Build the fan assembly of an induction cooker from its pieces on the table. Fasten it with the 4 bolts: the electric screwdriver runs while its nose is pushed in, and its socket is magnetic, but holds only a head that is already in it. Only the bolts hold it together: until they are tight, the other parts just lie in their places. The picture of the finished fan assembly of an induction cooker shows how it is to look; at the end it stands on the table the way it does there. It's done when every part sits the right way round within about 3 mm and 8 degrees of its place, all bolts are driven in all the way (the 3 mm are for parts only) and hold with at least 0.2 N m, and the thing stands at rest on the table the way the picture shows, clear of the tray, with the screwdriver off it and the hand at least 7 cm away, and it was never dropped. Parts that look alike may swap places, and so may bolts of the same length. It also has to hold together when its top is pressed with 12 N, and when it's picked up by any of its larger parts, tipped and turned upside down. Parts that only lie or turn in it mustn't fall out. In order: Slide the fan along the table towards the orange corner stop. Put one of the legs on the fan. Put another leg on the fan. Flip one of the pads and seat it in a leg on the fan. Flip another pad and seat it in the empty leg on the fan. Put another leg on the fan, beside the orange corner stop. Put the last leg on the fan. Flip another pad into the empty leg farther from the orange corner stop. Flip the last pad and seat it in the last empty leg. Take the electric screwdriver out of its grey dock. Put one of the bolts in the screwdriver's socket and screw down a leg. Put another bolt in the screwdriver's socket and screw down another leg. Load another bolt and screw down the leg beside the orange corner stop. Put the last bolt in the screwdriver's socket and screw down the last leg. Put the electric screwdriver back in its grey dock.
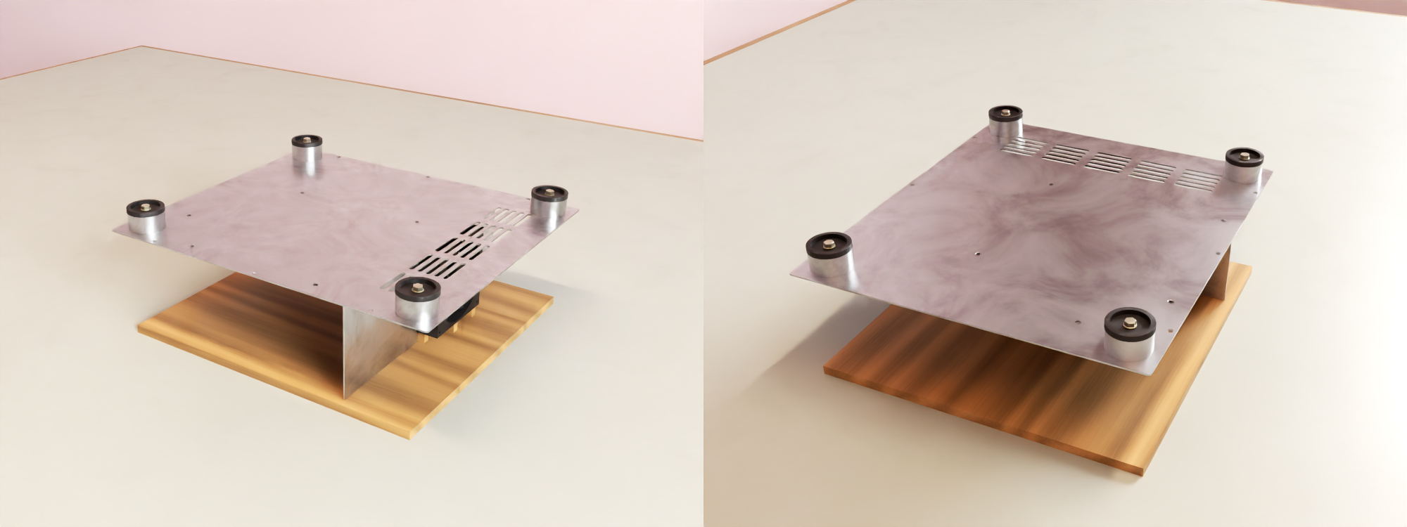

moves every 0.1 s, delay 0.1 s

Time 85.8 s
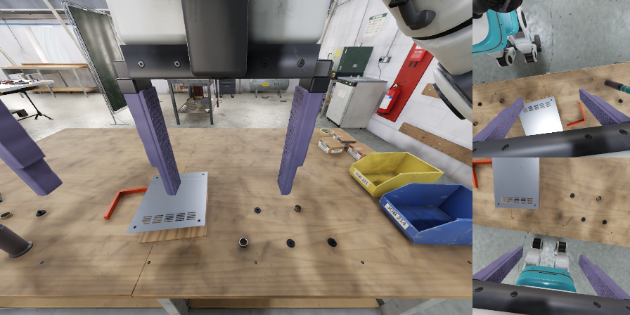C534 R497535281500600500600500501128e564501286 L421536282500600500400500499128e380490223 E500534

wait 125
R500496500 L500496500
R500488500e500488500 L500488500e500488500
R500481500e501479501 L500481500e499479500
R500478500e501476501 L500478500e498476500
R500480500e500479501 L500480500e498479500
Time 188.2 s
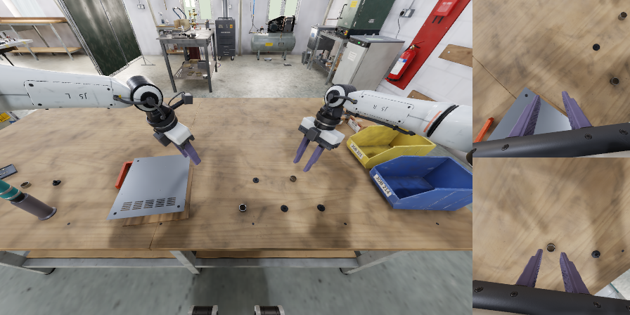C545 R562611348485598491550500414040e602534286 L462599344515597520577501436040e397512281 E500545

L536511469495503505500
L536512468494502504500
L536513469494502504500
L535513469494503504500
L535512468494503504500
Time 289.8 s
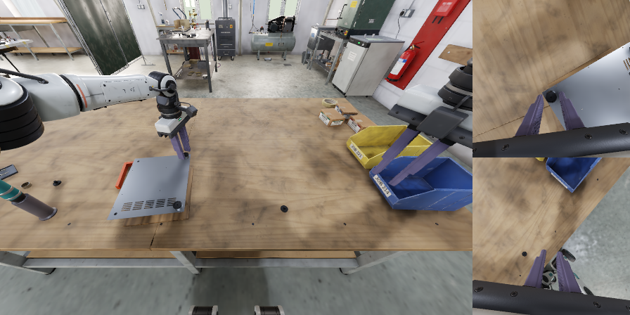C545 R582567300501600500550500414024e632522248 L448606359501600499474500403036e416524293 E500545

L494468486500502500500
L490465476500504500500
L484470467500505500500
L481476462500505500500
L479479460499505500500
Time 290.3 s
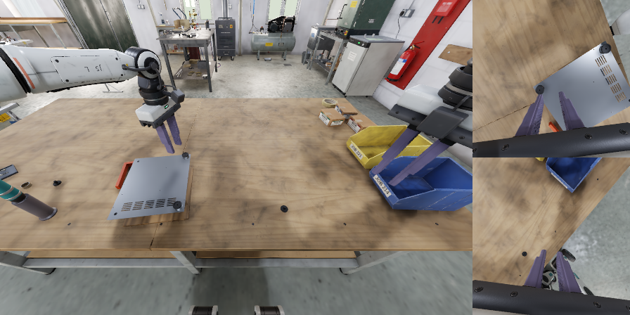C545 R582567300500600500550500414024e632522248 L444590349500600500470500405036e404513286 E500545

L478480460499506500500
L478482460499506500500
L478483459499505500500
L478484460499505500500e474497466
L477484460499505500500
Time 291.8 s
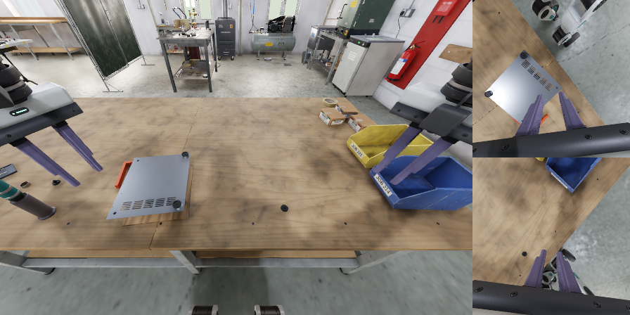C545 R582566300500600500550500414024e632522249 L417566300500600500451501413036e369513244 E500545

hold
hold
B494500500
B484500500
B473500500
B463500500
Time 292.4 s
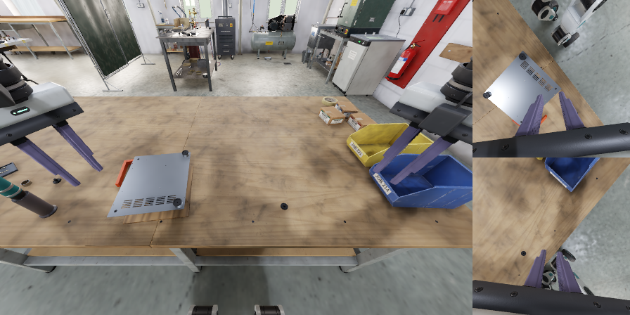C545 R582566300501600500550499414024e631522248 L417566300500600500451500413036e369513243 E500545

B454500500
B447500500
B441500499
B437500499
B435500500
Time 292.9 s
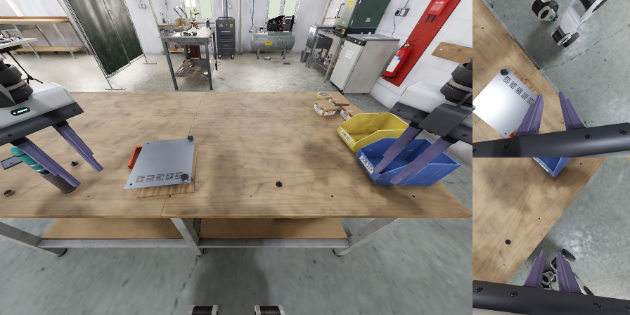C545 R582566300501600500550500414024e632522249 L417566300500600500451500413036e369513244 E500545

B436500500
B438500500
R500500501 B442500500
B447500500
B455500500
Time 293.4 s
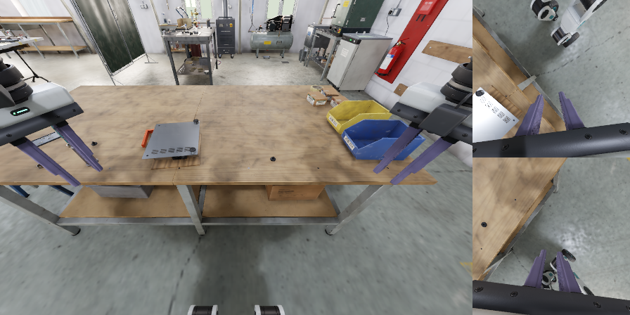C545 R582566300501600500550500414024e632522249 L417566300500600500451500413036e369513244 E500545

B463500500
B473500499
B484500499
B494500501
R499501503 L499501501 B500500504
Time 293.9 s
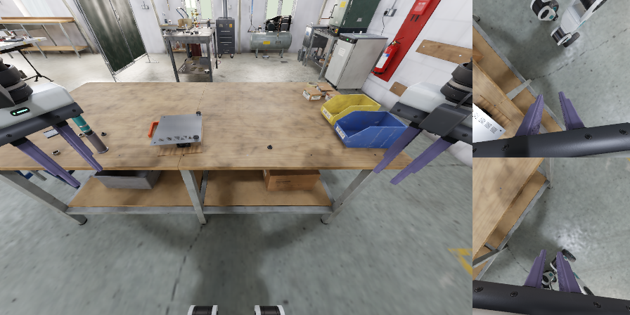C545 R582566301501600500550500414024e631522249 L417566300500600501451501413036e369513244 E500545

R497501504500499500500 L496501498 B501500510
R494500505500498500500 L494500494500498500500 B500500517
R491499506500497500500 L492499492500497500500 B500500524
R490500508500497500500 L490500492500497500500 B500500531
R490500509500497500500 L490501492500497500500 B499500537
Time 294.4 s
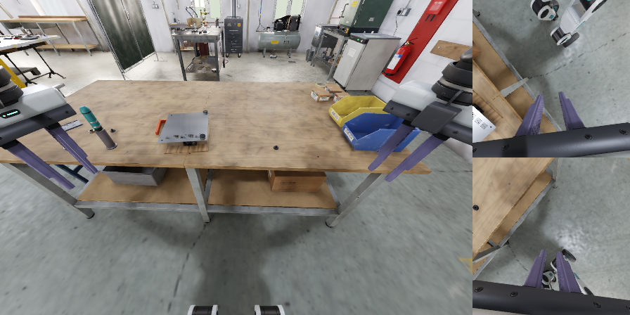C545 R580566303500600500553500415024e630521252 L415566298500600500453500412036e367515242 E500545

R490500507500497500500 L491500491500497500500 B499500543
R490499506500498500500 L492500490500497500500 B500500548
R491500507500498500500 L493500492 B500500554
R492500507500497500500e495494507 L493500493499498500500 B500500559
R492500506 L492500492499497500500 B500500564
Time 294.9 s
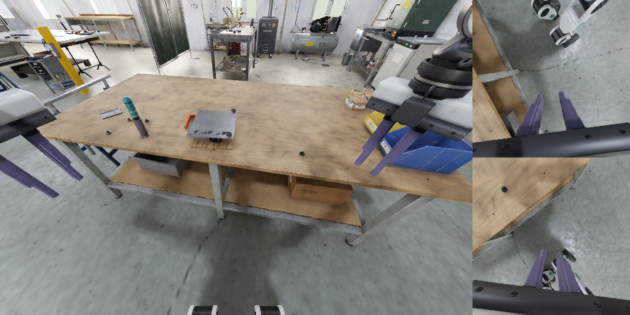C545 R574566307500600500557499418024e627519257 L410566293500600501457501410036e365520236 E500545

R492500505501498500500 L493500493 B500500568
R493500505500498500500 L494500494500498501500 B500500571
R494500505500498500500 L495500494500498501500 B500500574
R495500504 L496500495 B500500577
R495500503501499500500 L496500495500499500500 B500500579
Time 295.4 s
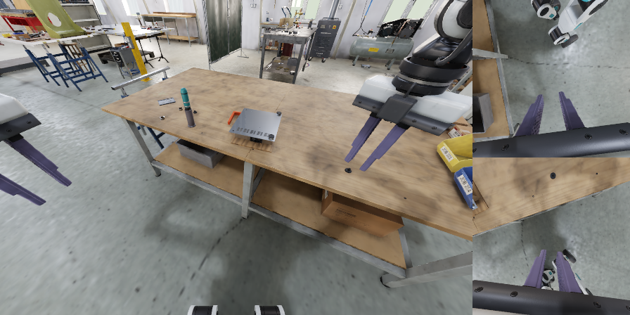C545 R570566310500600499560499420024e624517261 L407567289500600500461500408036e364523232 E500545

R496500502501498500500 L497500496 B500500581
R497500502 L498500497500499500500 B500500582
R498500502 L498500498 B500500582
R499500501500500500500 L499500499 B500500582
B500500581
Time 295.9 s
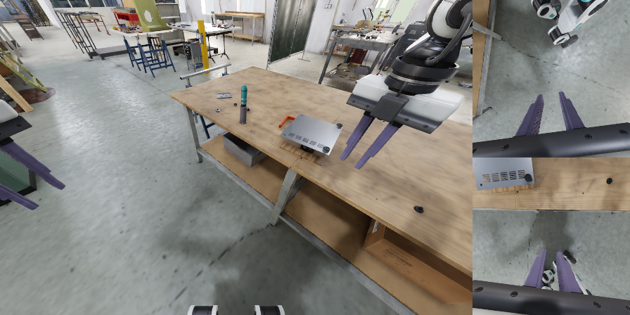C545 R568566311500600500562500422024e623517263 L405567287500600501463501407036e363525230 E500545

R500500499 B500500580
R501500499 L501500501 B500500578
R502500498500501500500 L502500502 B500500576
R504500498 L503500503 B500500572
R505500497500501500500 L504500504500501500500 B500500569
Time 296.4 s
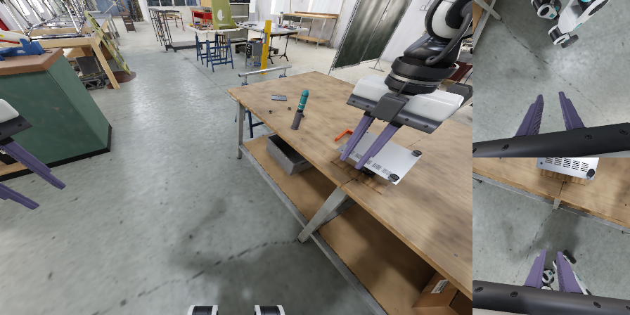C545 R569566311500600500562499421024e623517263 L405567288500600501463501407036e363525230 E500545

R505500496 L504500505500502500500 B500500565
R505500496501502500500 L504500505499502501500 B500500561
R506500496 L505500505499502501500 B500500556
R507500495500502500500 L506499506500502500500 B500500551
R508500494500502500500 L506499507501502500500 B500500545
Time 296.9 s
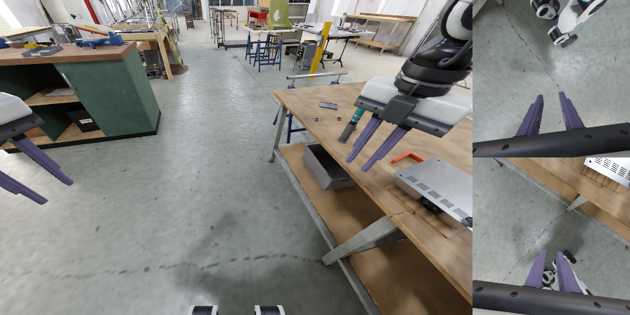C545 R572566309501600500560500420024e625518260 L408567290500600500460500408036e364522234 E500545

R509500494500502500500 L507500508500502500500 B500500540
R510500494500503500500 L508500508500502500500 B500500534
R509500493500503500500 L508500508500503500500e504490507 B500500527
R509500492500503500500 L509500508500503500500 B500500520
R510500492500503500500 L510499509500503500500 B500500513
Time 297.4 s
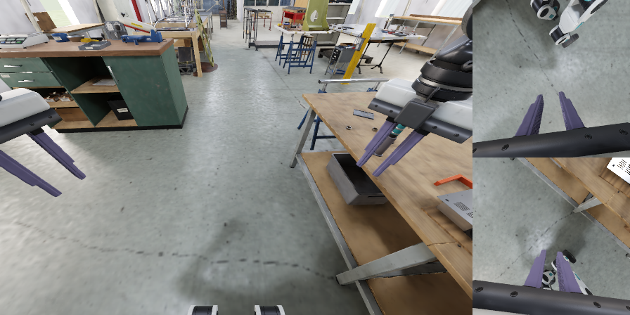C545 R576566305501600500556500417024e628520255 L412566295500600500456500410036e366518238 E500545

R510500492500503500500 L509500509500503500500 B500500506
R510500492500503500500 L509500509500503500500 B505500502
R508500493 L508500507 B517500500
R505501497499501500500 L505501506500502500500 B532500500
R502501501499501500500 L502502505 B544500500
